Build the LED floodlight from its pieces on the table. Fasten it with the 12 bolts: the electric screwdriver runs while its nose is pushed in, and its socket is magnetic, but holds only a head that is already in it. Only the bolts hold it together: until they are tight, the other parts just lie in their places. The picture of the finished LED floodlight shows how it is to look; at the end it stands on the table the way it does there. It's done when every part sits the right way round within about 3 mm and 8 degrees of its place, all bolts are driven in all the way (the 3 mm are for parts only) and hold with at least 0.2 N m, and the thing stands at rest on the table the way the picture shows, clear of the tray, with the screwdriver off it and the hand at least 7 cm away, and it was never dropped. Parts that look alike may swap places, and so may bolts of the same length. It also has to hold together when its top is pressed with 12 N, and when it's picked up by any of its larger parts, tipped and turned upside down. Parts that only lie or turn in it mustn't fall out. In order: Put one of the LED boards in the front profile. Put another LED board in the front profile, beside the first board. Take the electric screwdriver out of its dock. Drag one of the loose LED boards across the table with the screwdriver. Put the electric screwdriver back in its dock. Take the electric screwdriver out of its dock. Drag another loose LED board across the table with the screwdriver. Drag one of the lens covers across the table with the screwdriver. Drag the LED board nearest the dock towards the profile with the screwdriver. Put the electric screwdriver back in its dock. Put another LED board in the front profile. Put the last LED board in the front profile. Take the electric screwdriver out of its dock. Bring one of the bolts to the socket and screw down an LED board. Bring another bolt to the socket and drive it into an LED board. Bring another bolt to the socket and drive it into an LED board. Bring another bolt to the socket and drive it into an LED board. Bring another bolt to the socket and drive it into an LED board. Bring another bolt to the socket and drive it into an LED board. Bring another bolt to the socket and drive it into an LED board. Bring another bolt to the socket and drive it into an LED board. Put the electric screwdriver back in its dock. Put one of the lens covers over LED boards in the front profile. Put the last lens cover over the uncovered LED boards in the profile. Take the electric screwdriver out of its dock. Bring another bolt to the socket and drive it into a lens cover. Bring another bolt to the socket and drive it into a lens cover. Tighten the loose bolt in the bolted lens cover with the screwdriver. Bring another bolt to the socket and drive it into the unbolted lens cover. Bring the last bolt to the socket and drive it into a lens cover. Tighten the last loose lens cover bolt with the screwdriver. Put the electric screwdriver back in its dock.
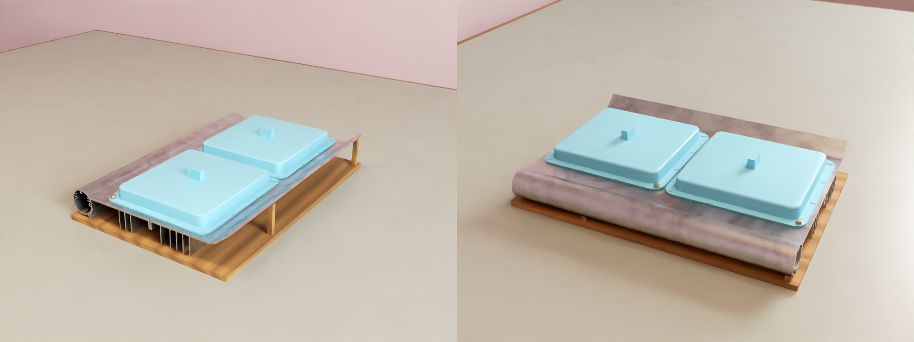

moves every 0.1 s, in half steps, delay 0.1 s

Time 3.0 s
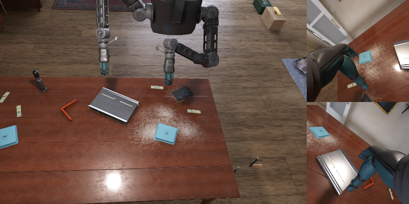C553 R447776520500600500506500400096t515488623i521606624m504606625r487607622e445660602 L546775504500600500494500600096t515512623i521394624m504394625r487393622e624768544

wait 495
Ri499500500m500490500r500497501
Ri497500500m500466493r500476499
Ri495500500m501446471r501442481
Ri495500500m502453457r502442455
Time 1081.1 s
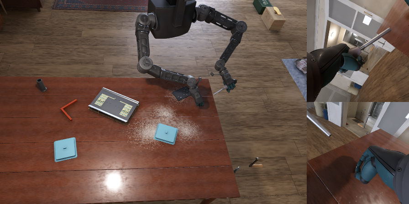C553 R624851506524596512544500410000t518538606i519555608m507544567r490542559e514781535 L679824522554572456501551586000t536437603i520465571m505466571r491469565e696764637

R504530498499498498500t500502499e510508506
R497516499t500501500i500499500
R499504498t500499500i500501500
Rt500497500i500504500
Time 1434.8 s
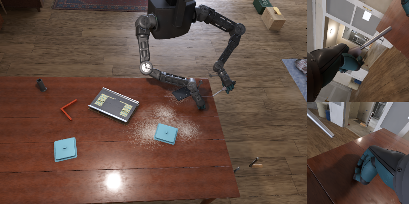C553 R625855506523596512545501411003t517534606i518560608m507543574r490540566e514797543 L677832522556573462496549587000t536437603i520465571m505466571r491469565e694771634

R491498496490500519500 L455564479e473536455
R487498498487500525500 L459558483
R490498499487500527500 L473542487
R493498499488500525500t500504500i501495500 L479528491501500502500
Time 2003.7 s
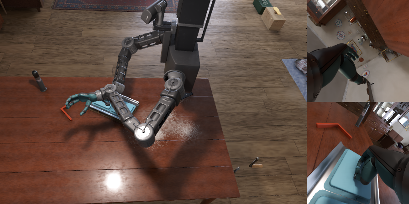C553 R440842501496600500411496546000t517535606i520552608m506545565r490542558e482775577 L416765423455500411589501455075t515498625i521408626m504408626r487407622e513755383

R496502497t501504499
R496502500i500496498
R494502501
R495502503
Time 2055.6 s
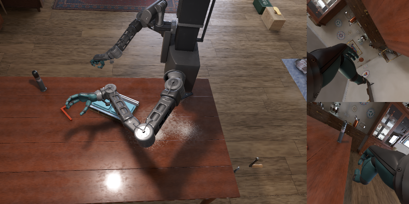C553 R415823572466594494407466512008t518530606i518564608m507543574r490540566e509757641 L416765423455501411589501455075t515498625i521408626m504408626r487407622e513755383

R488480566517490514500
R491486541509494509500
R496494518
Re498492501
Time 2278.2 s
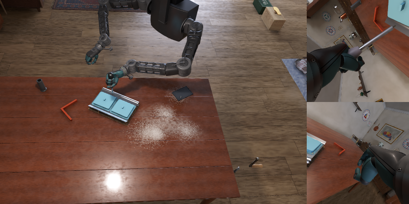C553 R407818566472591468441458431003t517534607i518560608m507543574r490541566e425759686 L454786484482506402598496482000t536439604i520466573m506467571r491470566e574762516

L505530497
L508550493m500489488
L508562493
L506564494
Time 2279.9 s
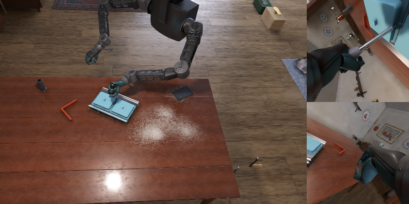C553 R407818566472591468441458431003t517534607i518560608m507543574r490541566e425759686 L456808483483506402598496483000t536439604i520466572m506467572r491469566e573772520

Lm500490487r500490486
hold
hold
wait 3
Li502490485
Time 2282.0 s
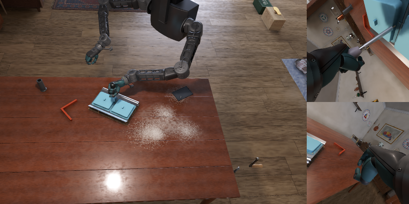C553 R407818566472591468441458431003t517534607i518560608m507543574r490541566e425759686 L456808483483506402598496482000t536439604i519466572m505467571r491470566e573772520

Li502490485
hold
hold
Lm500489488
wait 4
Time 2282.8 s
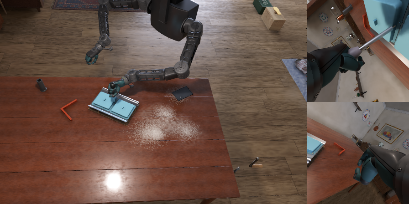C553 R407818566472591468441458431003t517534607i518560608m507543574r490541566e425759686 L456808483483506402598496483000t536439604i520466572m505467571r491470566e573772520

hold
hold
hold
hold
Li502490486m500489488
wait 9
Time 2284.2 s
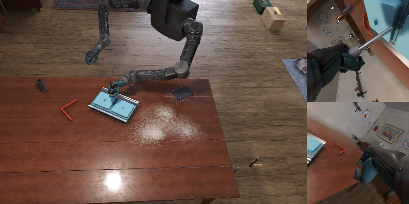C553 R407818566472591468441458431003t517534607i518560608m507543574r490541566e425759686 L456808483483506402598496482000t536439604i520466572m505467571r491470566e573772520

hold
hold
Lm501489488
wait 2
Lm500489488
Li501490485
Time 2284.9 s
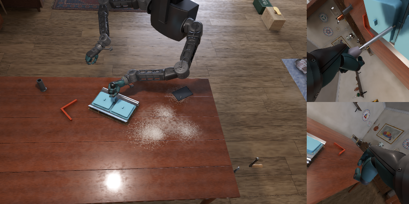C553 R407818566472591468441458431003t517534607i518560608m507543574r490541566e425759686 L456808483483506402598496482000t536439604i520466572m506467571r491470566e573772520

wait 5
Lm499489488
hold
hold
hold
hold
Lm500489488
hold
hold
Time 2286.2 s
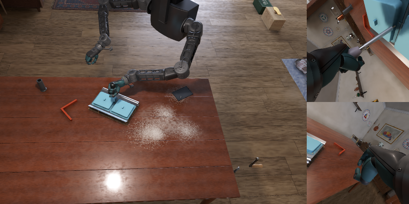C553 R407818566472591468441458431003t517534607i518560608m507543574r490541566e425759686 L456808483483506402598496482000t536438603i519466572m505467571r491470566e573772520

hold
hold
hold
hold
Li502490485
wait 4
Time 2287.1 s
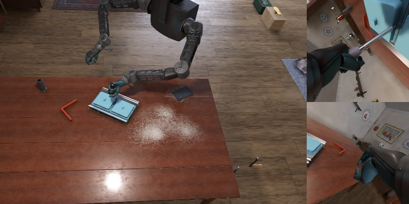C553 R407818566472591468441458431003t517534607i518560608m507543574r490541566e425759686 L456808483483506402598496482000t536438604i519466572m505467571r491470566e573772520

hold
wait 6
Lm501489488
hold
Lr498490486
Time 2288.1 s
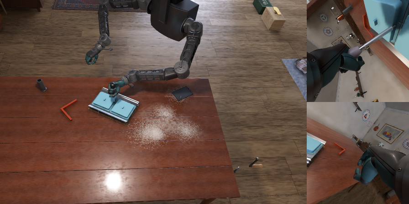C553 R407818566472591468441458431003t517534607i518560608m507543574r490541566e425759686 L456808483483506402598496482000t536438604i520466572m506467571r491470566e573772520

Lm500489488
hold
hold
Lr499490487
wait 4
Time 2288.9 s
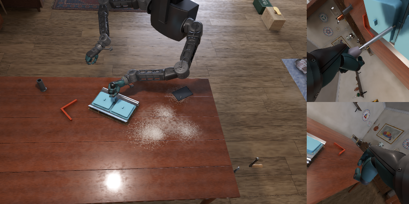C553 R407818566472591468441458431003t517534607i518560608m507543574r490541566e425759686 L456808483483506402598496482000t536438604i520466572m506467571r491470566e573772520

Lm499489488
Lr500490487
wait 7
Lm500489488
hold
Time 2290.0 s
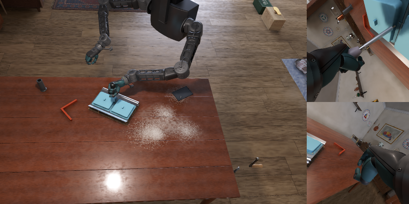C553 R407818566472591468441458431003t517534607i518560608m507543574r490541566e425759686 L456808483483506402598496482000t536438604i520466572m505467571r491470566e573772520

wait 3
Lr499490486
hold
L500502500
L501506502500500500500
L500508504
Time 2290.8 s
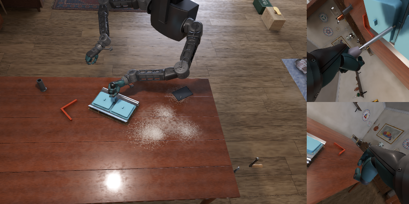C553 R407818566472591468441458431003t517534607i518560608m507543574r490541566e425759686 L456808483483506402598496483000t536438604i520466572m505467571r491470566e573773520

L500508504
L501504502
L500502500
L499502498
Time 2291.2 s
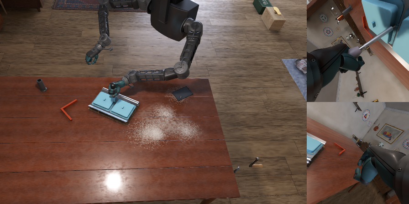C553 R407818566472591468441458431003t517534607i518560608m507543574r490541566e425759686 L456810484483505402598496482000t536438604i520466572m505467571r491470566e573774520

L499502498m501489487
L500502500
L498502501
L498504501
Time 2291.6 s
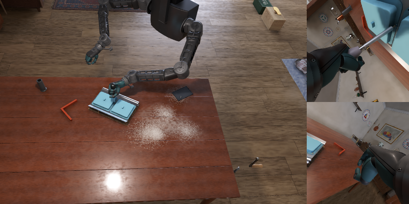C553 R407818566472591468441458431003t517534607i518560608m507543574r490541566e425759686 L456810484483505402598496483000t536438604i520466572m506467571r491470566e573774520

L500498500r499490487
L501498502m500489488
hold
hold
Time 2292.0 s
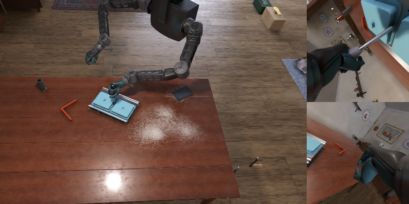C553 R407818566472591468441458431003t517534607i518560608m507543574r490541566e425759686 L456811484483506402598496482000t536438604i520466572m506467571r491470566e573774520

hold
hold
Lm499489488
hold
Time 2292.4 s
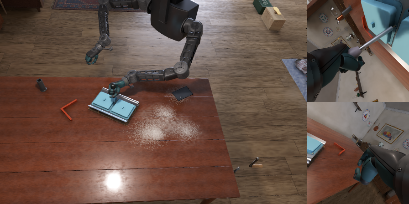C553 R407818566472591468441458431003t517534607i518560608m507543574r490541566e425759686 L456811484483505402598496482000t536438604i520466572m506467571r491470566e573774520

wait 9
Lm500489488
hold
hold
hold
hold
hold
hold
hold
hold
Li501490486
Lm501489487
hold
hold
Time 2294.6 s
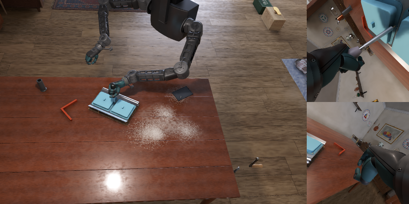C553 R407818566472591468441458431003t517534607i518560608m507543574r490541566e425759686 L456810484483505402598496483000t536438603i519466572m506467571r491470566e573774520

hold
hold
Lm500489488
Li502490486
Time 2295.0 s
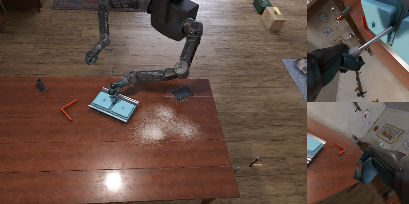C553 R407818566472591468441458431003t517534607i518560608m507543574r490541566e425759686 L456810484483505402598496483000t536438603i519466572m506467571r491470566e573774520

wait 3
Lm499489488
hold
hold
L499500498
L497502499
L497502499
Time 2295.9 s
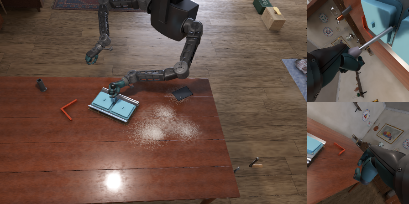C553 R407818566472591468441458431003t517534607i518560608m507543574r490541566e425759686 L456811484483505402598496483000t536438603i520466572m505467571r491470566e573774520

L497504499
L497504499
L497502499
L499502498500500500500
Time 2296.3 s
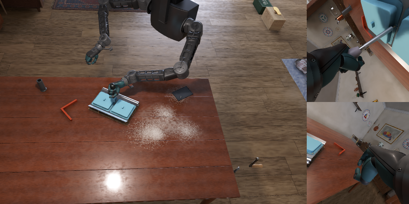C553 R407818566472591468441458431003t517534607i518560608m507543574r490541566e425759686 L456811483483506402598495482000t536438603i519466572m505467571r491470566e573774521

Lm500490487
L496498497
hold
L500498500
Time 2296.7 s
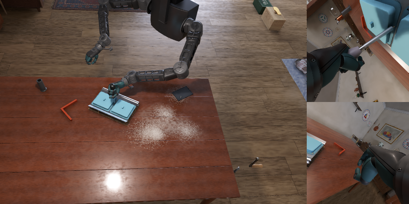C553 R407818566472591468441458431003t517534607i518560608m507543574r490541566e425759686 L455811483483505402598495482000t536438603i519466572m505467571r491470566e572774521

L501496502m501489488
L501496502
L501498502
hold
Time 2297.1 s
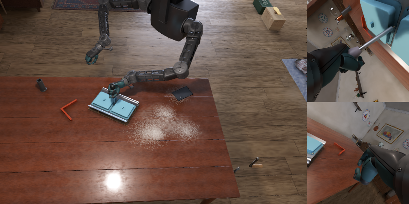C553 R407818566472591468441458431003t517534607i518560608m507543574r490541566e425759686 L456811483483505402598495482000t536438603i520466572m506467571r491470566e573774521

hold
hold
Lm500489487
Lr499490486
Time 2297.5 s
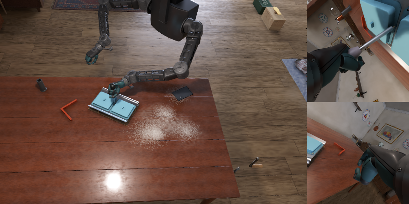C553 R407818566472591468441458431003t517534607i518560608m507543574r490541566e425759686 L456811483483505402598495482000t536438603i520466572m506467571r491470566e573774521

hold
Li502490485
Lm499489488
hold
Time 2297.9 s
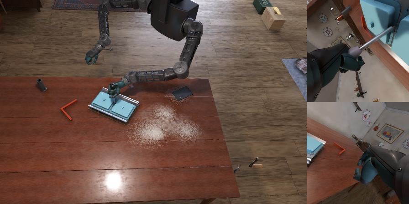C553 R407818566472591468441458431003t517534607i518560608m507543574r490541566e425759686 L456811483483505402598495482000t536438603i520466572m506467571r491470566e573774521

hold
hold
hold
L501500502
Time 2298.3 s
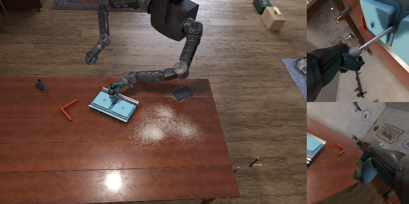C553 R407818566472591468441458431003t517534607i518560608m507543574r490541566e425759686 L456811483483505402598495482000t536438603i520466572m505467571r491470566e573774521

L501502502i501490485
hold
L497502499
L497502499m500489488
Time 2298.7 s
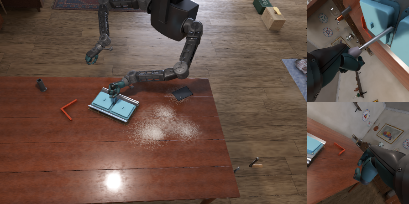C553 R407818566472591468441458431003t517534607i518560608m507543574r490541566e425759686 L456812484483505402598495482000t536438603i519466572m505467571r491470566e573775521

L500504500
Lr500490487
L500498500
hold
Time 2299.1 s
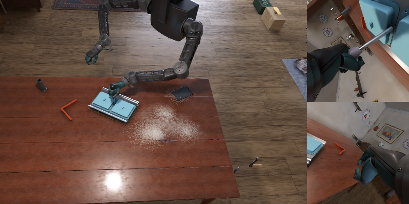C553 R407818566472591468441458431003t517534607i518560608m507543574r490541566e425759686 L456812483483505402598495482000t536438603i519466572m505467571r491470565e573775521

Lm501489488
L498498501i502490486
hold
hold
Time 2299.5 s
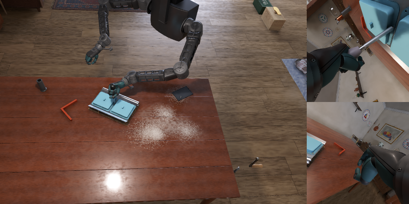C553 R407818566472591468441458431003t517534607i518560608m507543574r490541566e425759686 L456812483483505402598495482000t536438603i519466572m506467571r491470566e573775521

hold
hold
Lm500489488
Lr499490487
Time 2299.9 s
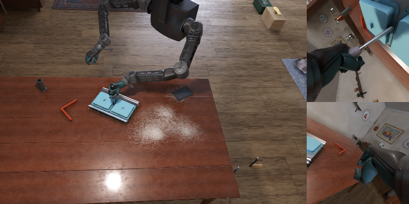C553 R407818566472591468441458431003t517534607i518560608m507543574r490541566e425759686 L456812483483505402598495482000t536438603i520466572m506467571r491470566e573775521

hold
hold
hold
Lm499489488
hold
hold
hold
hold
hold
Lm500489488
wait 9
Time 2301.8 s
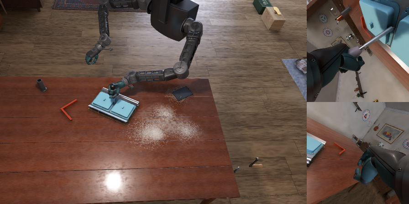C553 R407818566472591468441458431003t517534607i518560608m507543574r490541566e425759686 L456812483483505402598495482000t536438603i520466572m505467571r491470566e573775521

Lm501489488
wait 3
Lm500489488
hold
hold
Lr499490486
hold
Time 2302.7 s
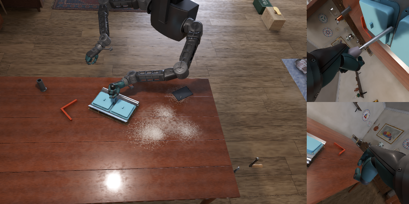C553 R407818566472591468441458431003t517534607i518560608m507543574r490541566e425759686 L456812483483505402598495482000t536438603i520466572m506467571r491470566e573775521

hold
hold
Lm499489488
hold
hold
hold
Lm500489488
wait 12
Lm501489488
hold
Lr499490487
Lm500489488
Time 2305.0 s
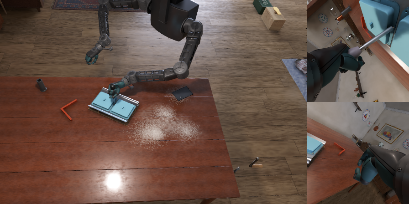C553 R407818566472591468441458431003t517534607i518560608m507543574r490541566e425759686 L456812483483505402598495482000t536438603i520466572m506467571r491470565e573775521

hold
hold
hold
hold
hold
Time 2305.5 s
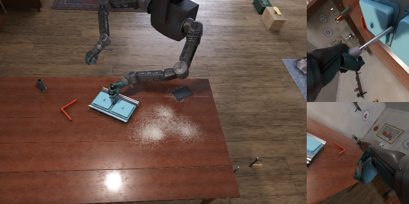C553 R407818566472591468441458431003t517534607i518560608m507543574r490541566e425759686 L456812483483505402598495482000t536438603i520466572m506467571r491470565e573775521

hold
hold
hold
hold
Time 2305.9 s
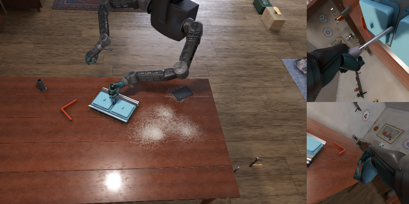C553 R407818566472591468441458431003t517534607i518560608m507543574r490541566e425759686 L456812483483505402598495482000t536438603i520466572m505467571r491470565e573775521

hold
Lm499489488
Li501490485
hold
hold
hold
Li502490485m500489488
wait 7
Lm501489488
hold
hold
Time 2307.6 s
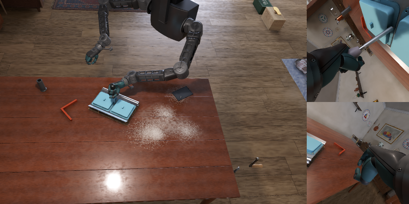C553 R407818566472591468441458431003t517534607i518560608m507543574r490541566e425759686 L456812483483505402598495482000t536438604i519466572m506467571r491470565e573775521

hold
L499500498
L498500496
L496500497
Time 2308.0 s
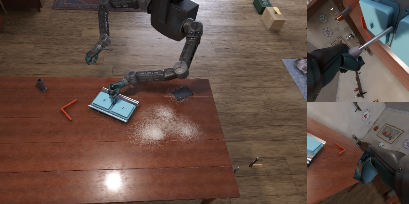C553 R407818566472591468441458431003t517534607i518560608m507543574r490541566e425759686 L456812483483505402598495482000t536438603i519466572m506467571r491470566e573775521

L496500497i502490486
L495500496m500489489
hold
L496500497
